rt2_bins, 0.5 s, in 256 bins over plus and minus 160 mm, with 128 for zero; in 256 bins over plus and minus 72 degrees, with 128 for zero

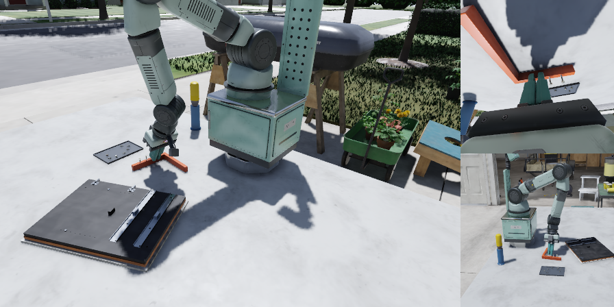R 246 -231 36, -6 -49 -87, 99 -12 0, 6. Camera 778 489 527, -70 -53 -48, -61 79 3

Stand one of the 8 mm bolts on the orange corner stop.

0 129 127 125 127 128 128 245
